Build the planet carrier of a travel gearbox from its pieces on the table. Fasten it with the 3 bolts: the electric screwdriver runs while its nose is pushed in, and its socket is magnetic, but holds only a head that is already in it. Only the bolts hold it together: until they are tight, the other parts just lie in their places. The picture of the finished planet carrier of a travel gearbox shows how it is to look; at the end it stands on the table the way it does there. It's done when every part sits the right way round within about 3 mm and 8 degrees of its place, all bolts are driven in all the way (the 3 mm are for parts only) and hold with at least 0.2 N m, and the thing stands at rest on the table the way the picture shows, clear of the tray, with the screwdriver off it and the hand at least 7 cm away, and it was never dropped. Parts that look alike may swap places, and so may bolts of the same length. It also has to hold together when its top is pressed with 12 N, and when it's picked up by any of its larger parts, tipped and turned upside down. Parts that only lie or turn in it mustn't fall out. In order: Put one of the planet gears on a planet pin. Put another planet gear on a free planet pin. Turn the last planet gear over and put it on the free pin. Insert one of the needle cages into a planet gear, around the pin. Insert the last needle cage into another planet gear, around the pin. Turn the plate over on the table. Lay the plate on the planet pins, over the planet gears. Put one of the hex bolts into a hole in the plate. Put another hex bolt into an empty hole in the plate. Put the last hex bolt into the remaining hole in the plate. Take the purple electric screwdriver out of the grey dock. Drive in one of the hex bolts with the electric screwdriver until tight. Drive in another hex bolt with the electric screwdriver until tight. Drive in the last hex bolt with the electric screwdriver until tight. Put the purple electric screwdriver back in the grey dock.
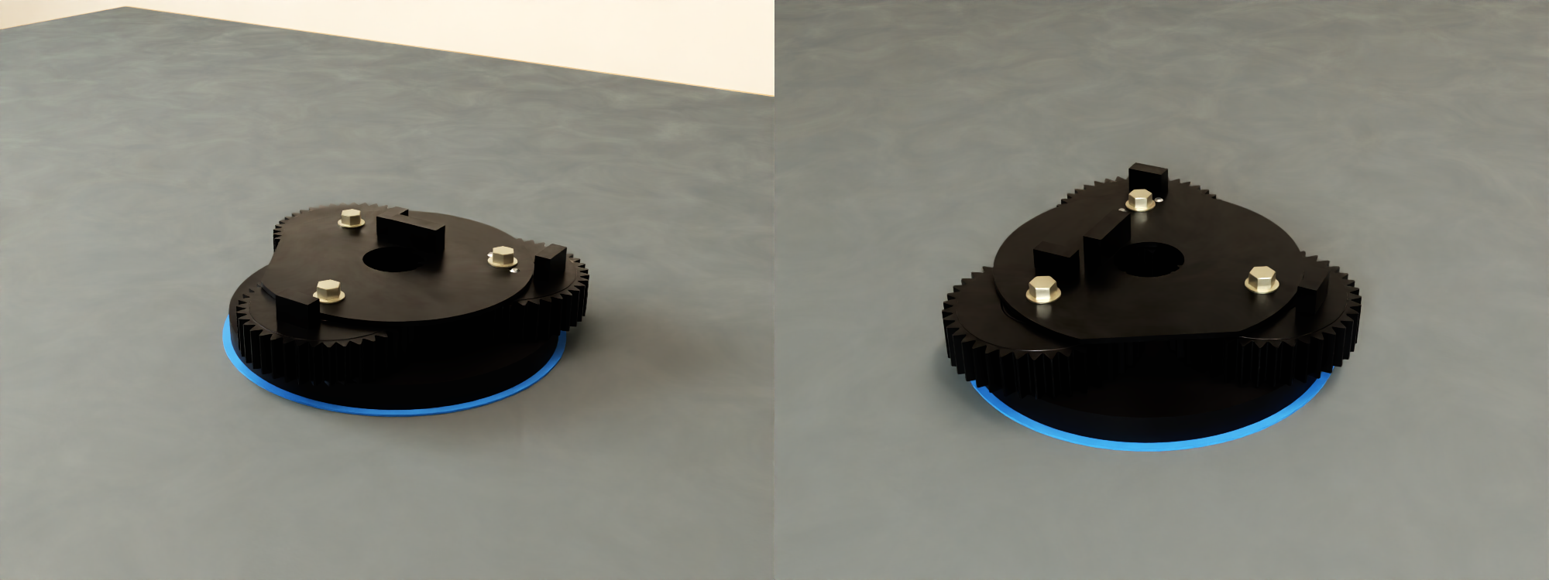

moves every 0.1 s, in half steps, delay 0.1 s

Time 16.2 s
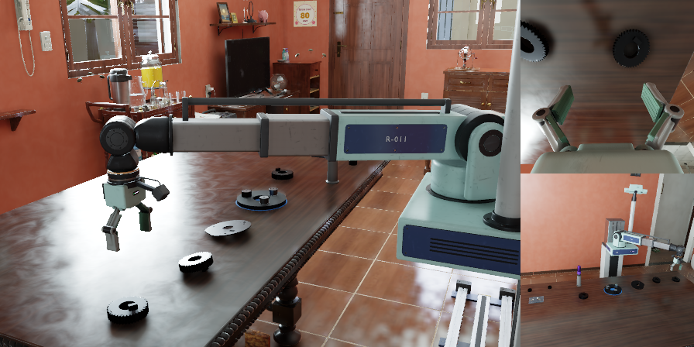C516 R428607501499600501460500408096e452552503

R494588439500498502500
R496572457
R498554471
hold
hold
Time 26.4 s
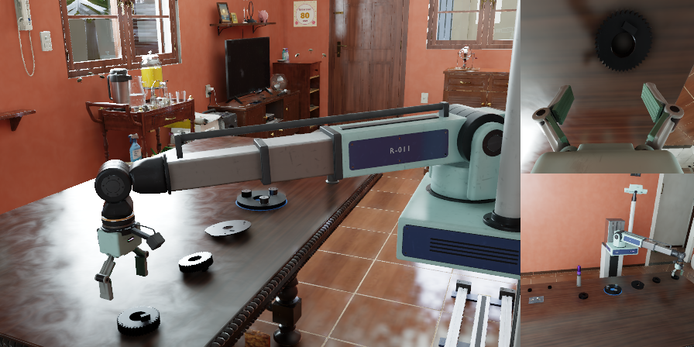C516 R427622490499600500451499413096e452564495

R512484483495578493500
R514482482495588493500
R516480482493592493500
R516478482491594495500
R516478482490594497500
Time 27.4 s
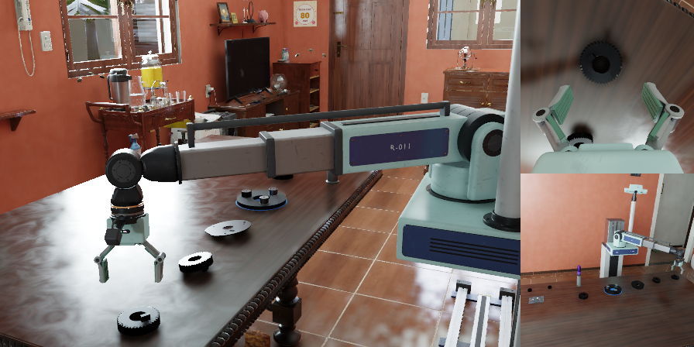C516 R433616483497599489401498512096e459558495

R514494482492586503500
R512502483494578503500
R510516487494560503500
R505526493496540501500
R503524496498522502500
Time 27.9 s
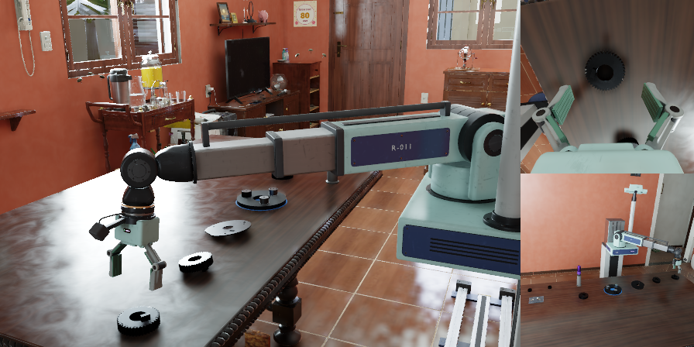C516 R435616480489599488417498556096e466559494

hold
hold
hold
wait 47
R502504500500494498500
R502508500503486496500
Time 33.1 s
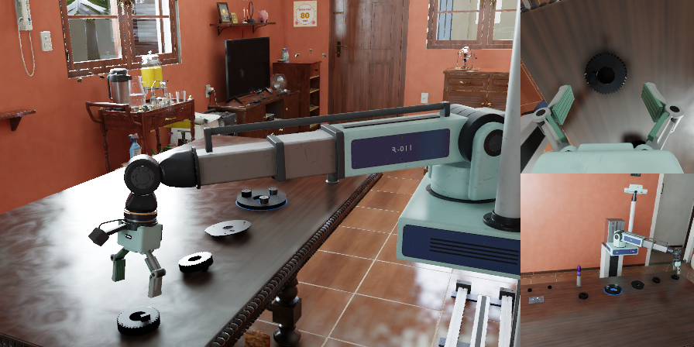C516 R435618480489599488419498559096e466561494

R502516500504478497500
R500520498506474497500
R500522498509470495500
R498524498509470495500
R498524498509468495500
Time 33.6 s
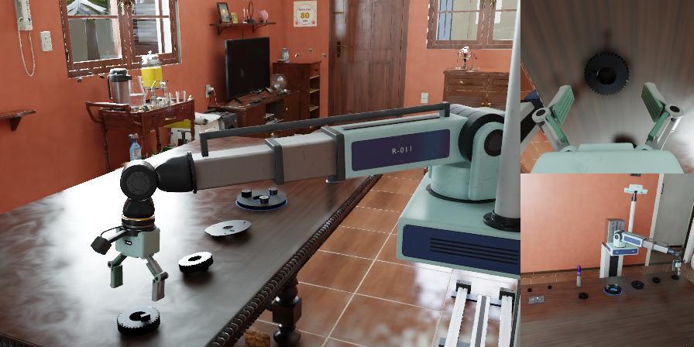C516 R436622479493599491411498546096e464563492

R498524498506468497500
R500524498508468497500
R500524498508468497500
R500524498508468497500
R500522498508468497500
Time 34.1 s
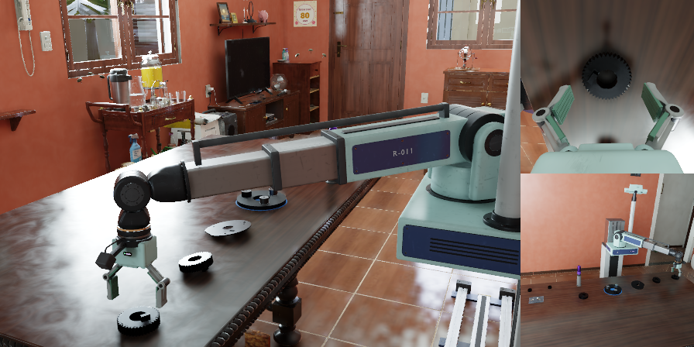C516 R435626479497600495403498526096e461567490

R500522498508468497500
R500522498508470499500
R500526498508470499500
R500528500508474499500
R500534500506480499500
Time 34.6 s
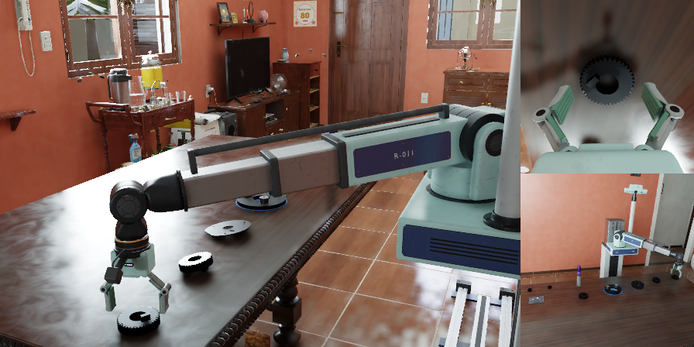C516 R436631479499600500400499506096e460571487

R500536500
R500528498
R500518498
hold
R500502500500500500474
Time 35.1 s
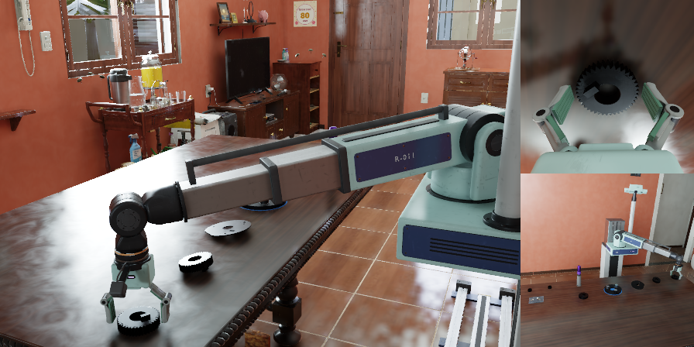C516 R436636479499600502400499501096e459575486

hold
R500500500
hold
hold
hold
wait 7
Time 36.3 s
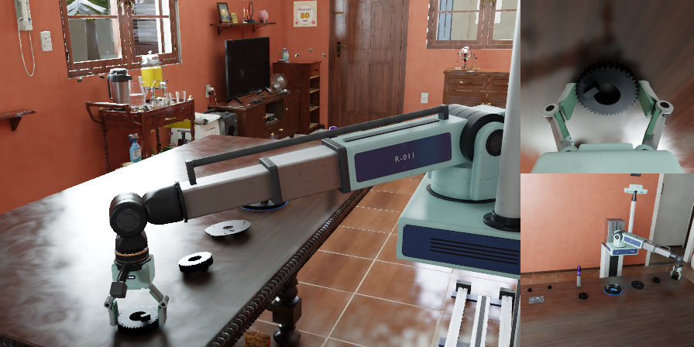C516 R436636479499600502400499501083e459575486

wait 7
R500498500
R502482502
R503462506
R508438519500496500500
R511418538500494502500
R518420563500490500500
R525430586500486500500
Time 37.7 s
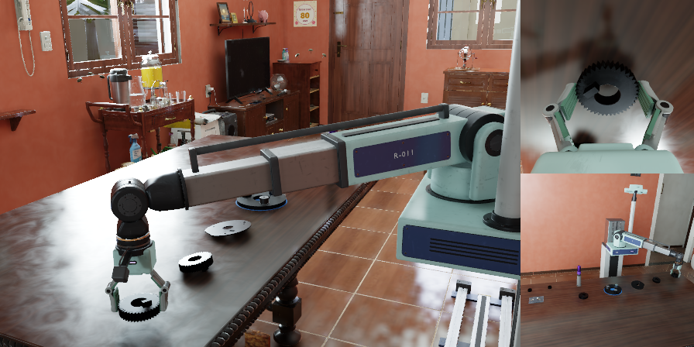C516 R437624485499600502400499497083e461567490

R537450606500482500500
R545468619500478500500
R550484628500476500500
R551492634500476500500
R551496636500476500500
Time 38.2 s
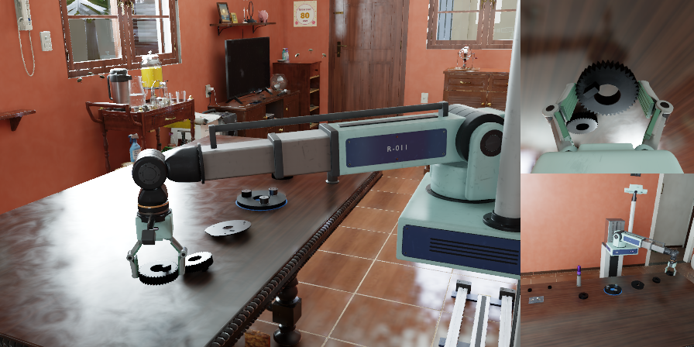C516 R445620505499600501401499484083e470561509

R551496636500474500500
R553494636502474500500
R553492636502474500500
R553490636502476500500
R553490636500476500500
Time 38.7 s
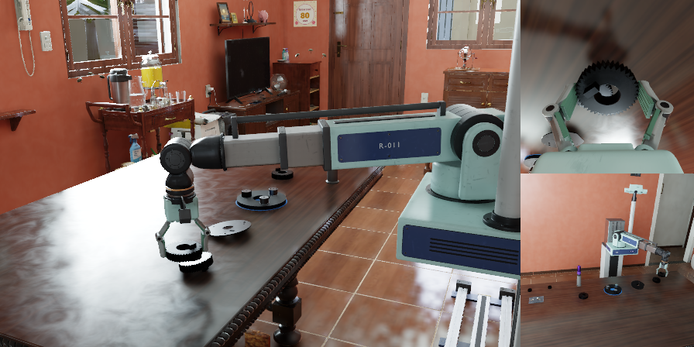C516 R455619534499600501406499467083e479561531

R553490634500476500500
R553488634500476500500
R553486634502474500500
R553488636502474500500
R550490640502474500500
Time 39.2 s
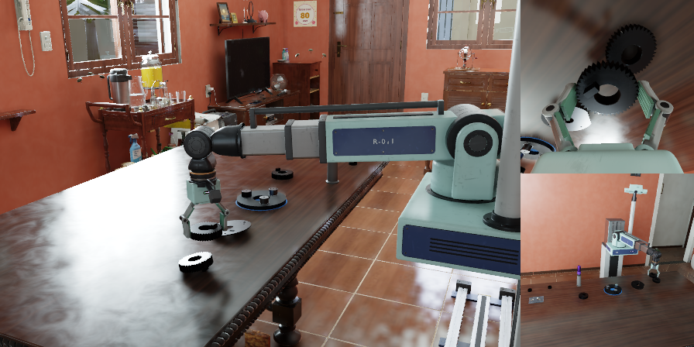C516 R464618557498600501412499453083e489560552

R550492642502476500500
R548492643502476500500
R550494642502476498500
R550494640500476498500
R553496638500476498500
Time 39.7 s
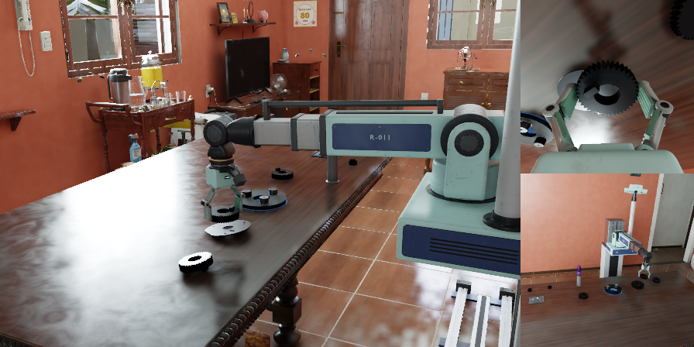C516 R473617584499600501421500439083e496559575

R553496638500474500500
R555494638502474500500
R554496640502474500500
R552498640502476500500
R552498642500476500500
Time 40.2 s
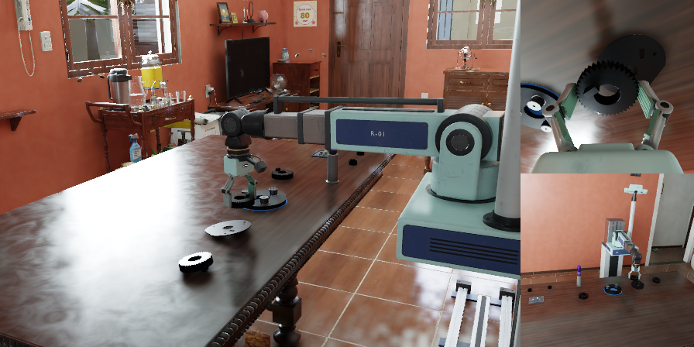C516 R483617611499600501432500427083e504559597

R550496640500476500500
R551494638500476500500
R551492638502476500500
R551492638502474500500
R550494640502474500500
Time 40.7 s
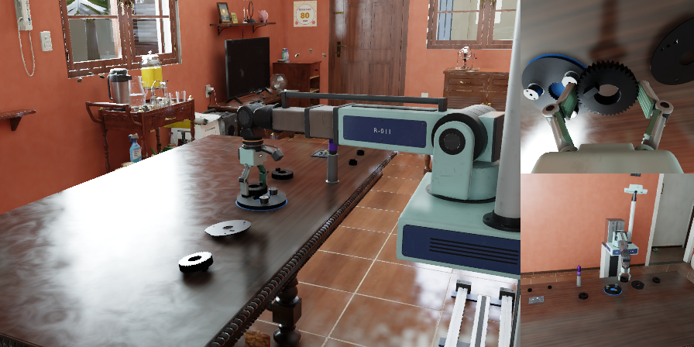C516 R493617637499600500445499417083e511559620

R551494638500474500500
R549496635500476498500
R548500625500478498500
R544504613502480500500
R533514587502484500500
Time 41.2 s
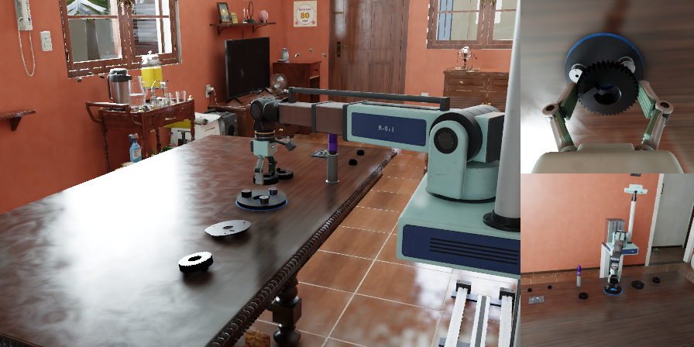C516 R502617662499600500459499409083e517559643

R522518559502488500500
R512516534
hold
R503500506
hold
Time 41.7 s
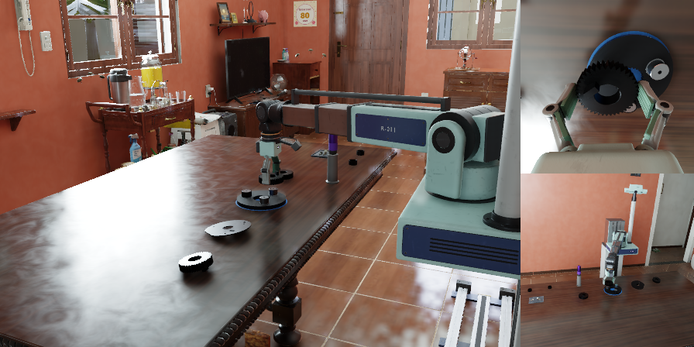C516 R505620670499600500464500407083e519562650

hold
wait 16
R502500500
R502506500
R502510500
R504510501
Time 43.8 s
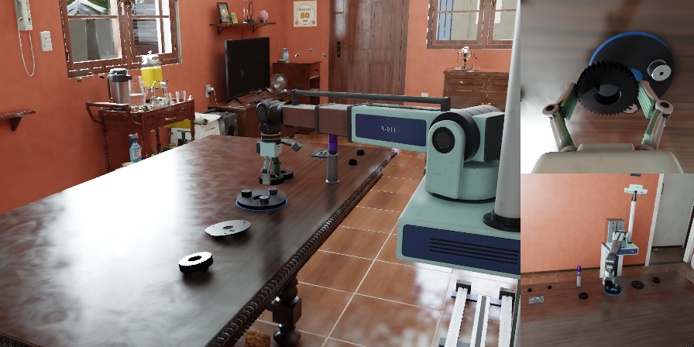C516 R505622670499600500464500407083e520563650

R504510501
R504508501
R504510501
R504510501
R504510501
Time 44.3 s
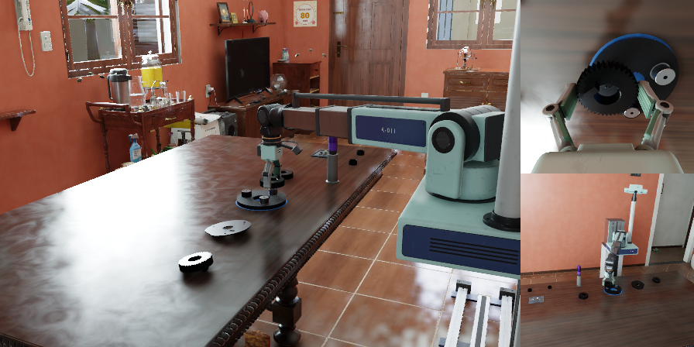C516 R505624671499600500464500407083e520565650

R504510501
R502510500
R502512500
R500514500
R500514500
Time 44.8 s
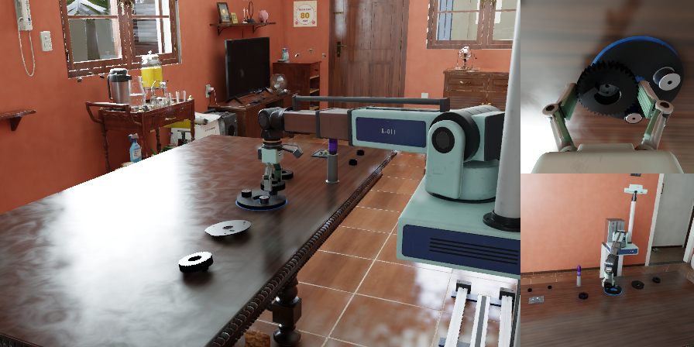C516 R506628671499600500464500407083e520568650

R500512500
R500512500
R500510500
R500510500
R500510500
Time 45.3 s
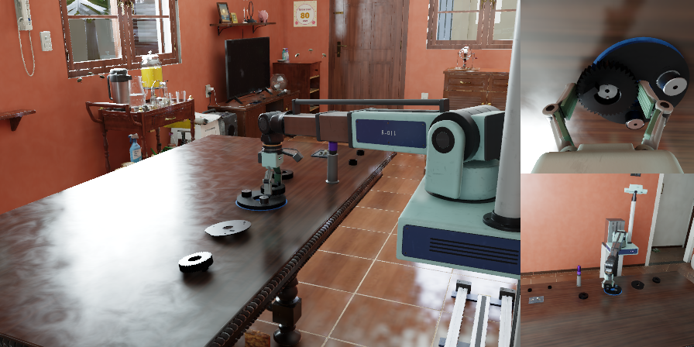C516 R506630671499600500464500407083e520570650

R502508500
R502504498
R504500499
R504498497
hold
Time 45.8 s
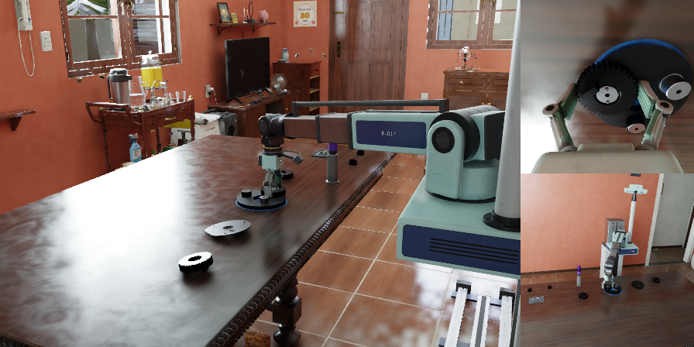C516 R506632671499600500464500407083e521572650

R502500498
hold
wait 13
R502504498500502500514
hold
hold
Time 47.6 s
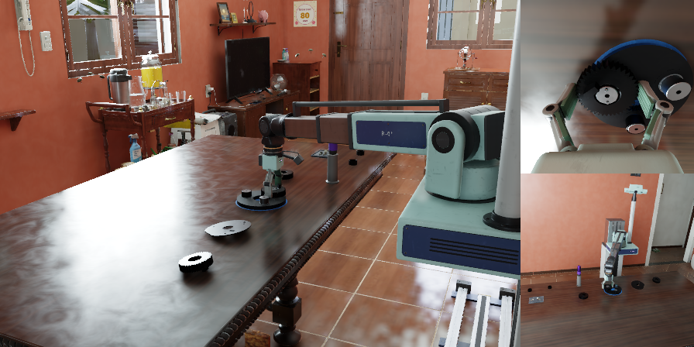C516 R506632671499600500463500407094e521572650

hold
hold
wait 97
R500498500
R500486500
R500470500
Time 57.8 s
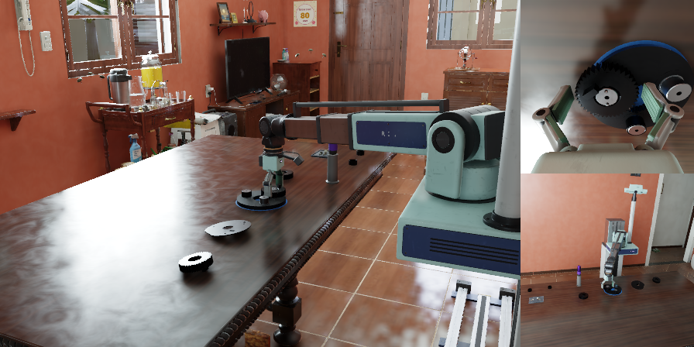C516 R506632670499600500463500407096e521572650

R501452510
R505440527
R509444554
R511456582
R514472607
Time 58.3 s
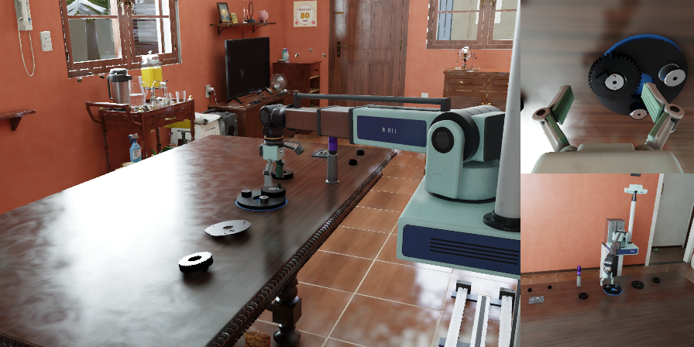C516 R507623677499600500463500407096e522564656

R516486621
R519494632500502498500
R522498638
R520502640
R518502640
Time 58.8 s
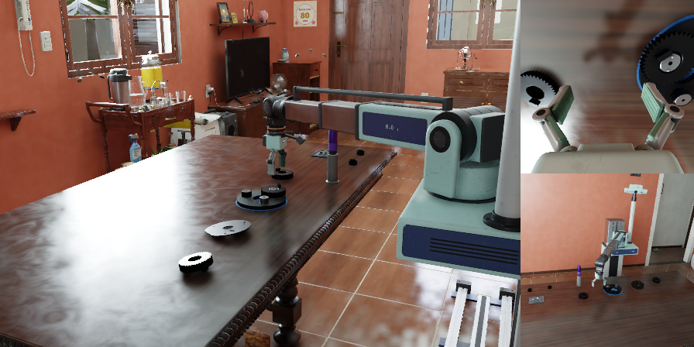C516 R511621701500600500462500408096e523563679

R517504635
R519506634500502500500
R520510626
R521516616
R517524587
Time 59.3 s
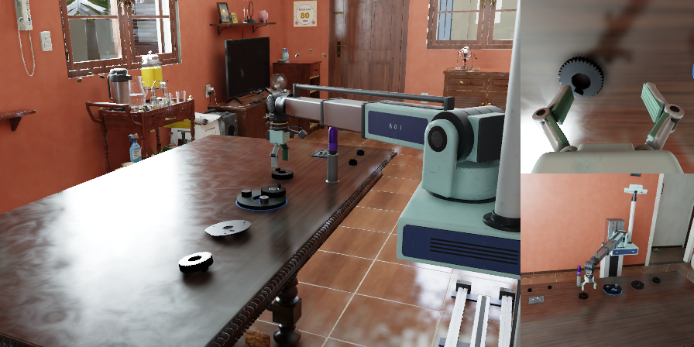C516 R514622726500600499461499408096e525564703

R513530558
R508526529
hold
R501508504
hold
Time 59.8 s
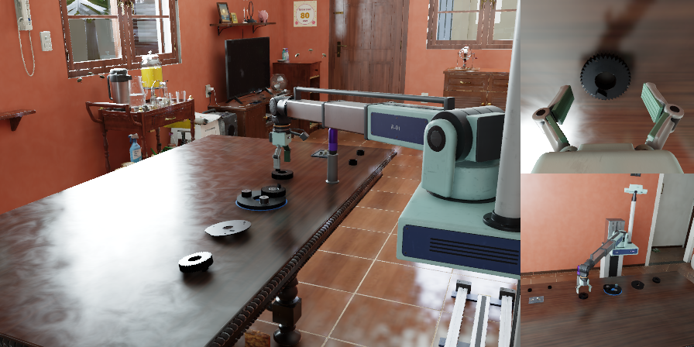C516 R516626733500600500461500408096e526568710

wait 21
R500502500
R500512500500502500500
R500524502500504500500
R499538504500506500500
R499546506500506500500
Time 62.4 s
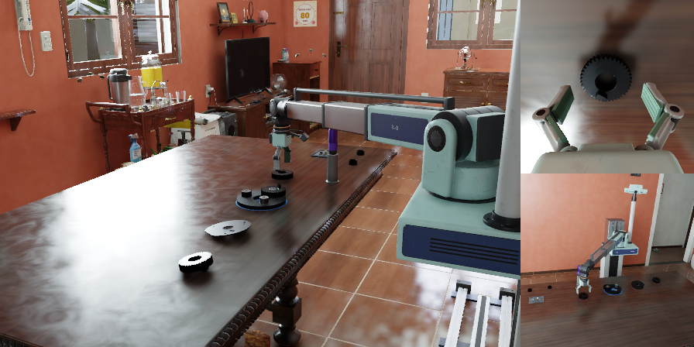C516 R516629733500600500460500408096e526570711

R499544504
R499538504
R500526502
hold
R500506500
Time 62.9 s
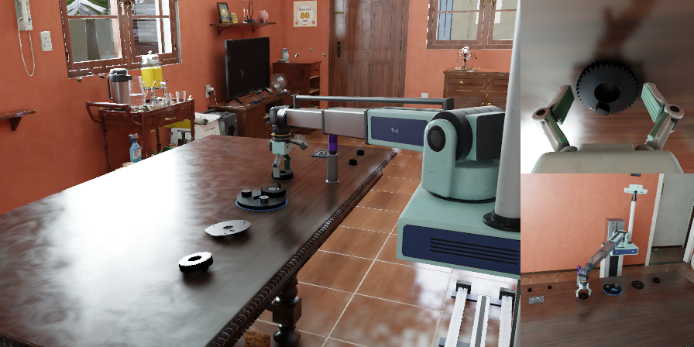C516 R516636734500600500458500409096e526576711

R500502500500500500474
hold
hold
hold
hold
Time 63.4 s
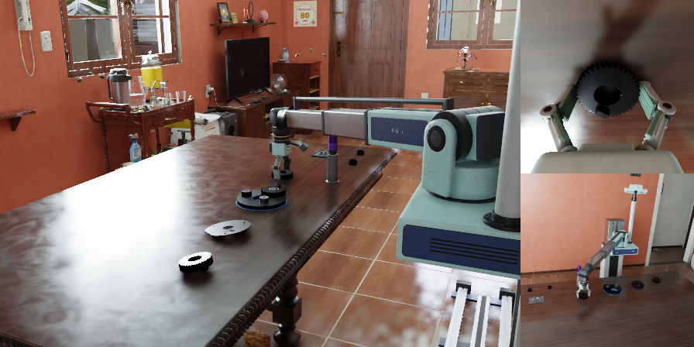C516 R516636734500600500458499409084e526576711

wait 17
R500498500
R500484498502502500500
R501464496502504500500
R496440485502512500500
R492422471500522500500
R479420447500540500500
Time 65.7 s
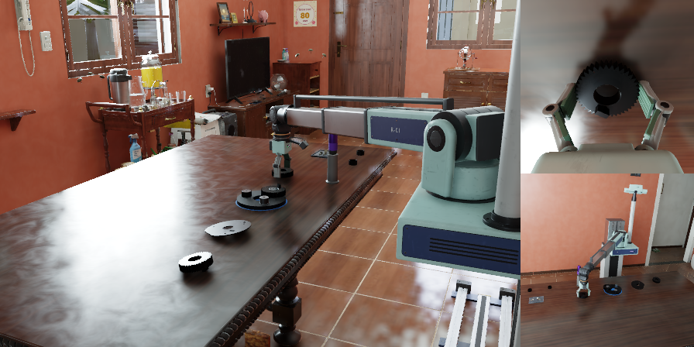C516 R516631733500600500455500411084e525571709

R465428427500560500500
R452446405500576500500
R446464392500588500500
R441478383500594500500
R441484379500598500500
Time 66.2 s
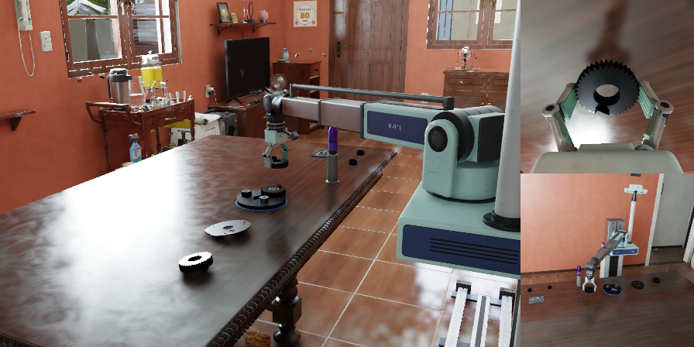C516 R507621715500600501418500442084e519562693

R439490377500600500500
R439494377500602500500
R438496375500602502500
R438496373500602502500
R440496375498600502500
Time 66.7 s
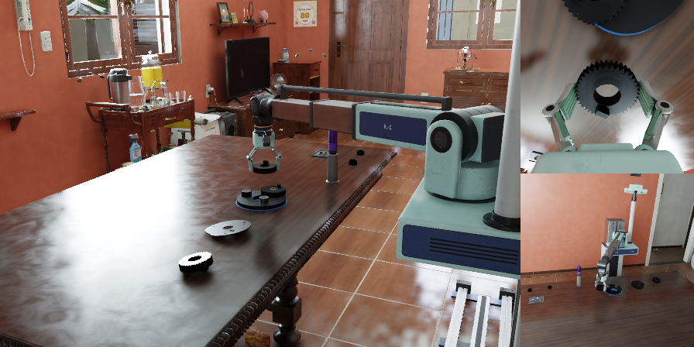C516 R497620694500600502400500498084e509562671

R443496380498598500500
R444500386498594500500
R449506395500588500500
R461514416500570500500
R473520442500550502500
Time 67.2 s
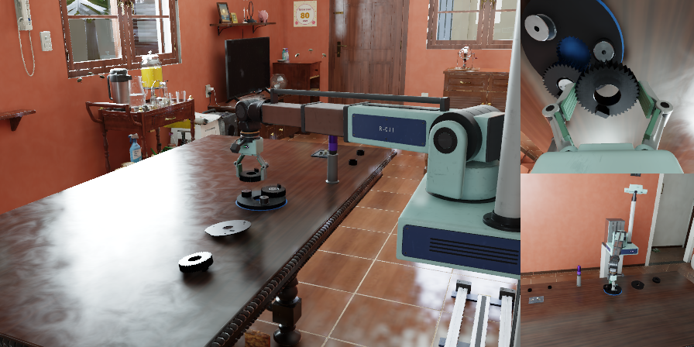C516 R485621670500600502420499560084e501563652

R486518468
R494510485
hold
R500498498500502500500
hold
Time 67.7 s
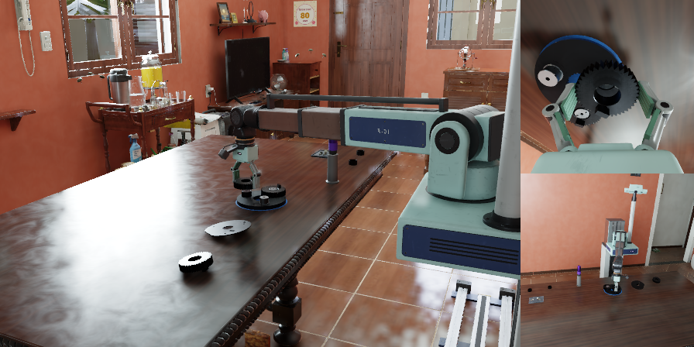C516 R483624666500600501428499570084e500565648

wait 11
R500496498503500496500
R500496498505500495500
R500498498507500493500
R500500498509500491500
R500500498509500491500
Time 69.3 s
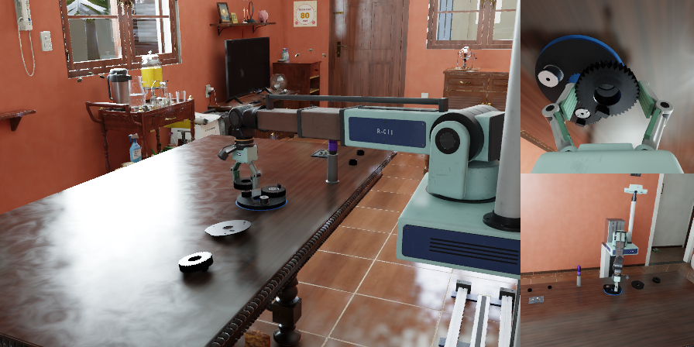C516 R483624666502600503428499570084e499565647

R499500496509500491500
R499500496509500491500
R498500498509500491500
R500500498509500491500
R498498498509500491500
